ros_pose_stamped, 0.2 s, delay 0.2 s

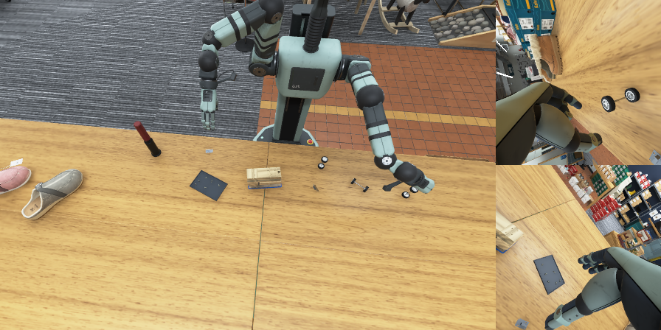R 432 -359 287, 0 0 -100, 100 0 0, 81, tips 13 -10 103, 18 89 104, 3 89 105, -11 90 102. L 543 460 128, -58 33 -75, -54 -84 5, 30, tips 13 -10 104, 13 -68 105, 5 -37 63, -8 -34 56. Base. Camera 1011 -151 983, -48 -7 -87, -12 99 -1
right_pose: {position: {x: 0.4320, y: -0.3594, z: 0.2869}, orientation: {x: -0.707, y: -0.707, z: 0.001, w: 0.001}}
right_gripper: {position: 0.0806}
right_thumb: {thumb_x: 0.0125, thumb_y: -0.0103, thumb_z: 0.1033}
right_index: {index_x: 0.0178, index_y: 0.0890, index_z: 0.1043}
right_middle: {middle_x: 0.0033, middle_y: 0.0895, middle_z: 0.1053}
right_ring: {ring_x: -0.0106, ring_y: 0.0899, ring_z: 0.1022}
left_pose: {position: {x: 0.5432, y: 0.4604, z: 0.1283}, orientation: {x: -0.894, y: 0.273, z: 0.347, w: 0.078}}
left_gripper: {position: 0.0304}
left_thumb: {thumb_x: 0.0126, thumb_y: -0.0096, thumb_z: 0.1044}
left_index: {index_x: 0.0127, index_y: -0.0682, index_z: 0.1051}
left_middle: {middle_x: 0.0050, middle_y: -0.0371, middle_z: 0.0627}
left_ring: {ring_x: -0.0083, ring_y: -0.0339, ring_z: 0.0556}
base: {forward: 0.0000, left: 0.0000, turn_left: 0.000}

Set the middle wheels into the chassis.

right_pose: {position: {x: 0.4321, y: -0.3593, z: 0.2869}, orientation: {x: -0.707, y: -0.707, z: 0.001, w: 0.001}}
left_pose: {position: {x: 0.5429, y: 0.4882, z: 0.0980}, orientation: {x: -0.893, y: 0.238, z: 0.368, w: 0.102}}
left_gripper: {position: 0.0303}
left_thumb: {thumb_x: 0.0124, thumb_y: -0.0097, thumb_z: 0.1044}
left_index: {index_x: 0.0122, index_y: -0.0686, index_z: 0.1051}
left_middle: {middle_x: 0.0049, middle_y: -0.0371, middle_z: 0.0628}
left_ring: {ring_x: -0.0083, ring_y: -0.0338, ring_z: 0.0558}
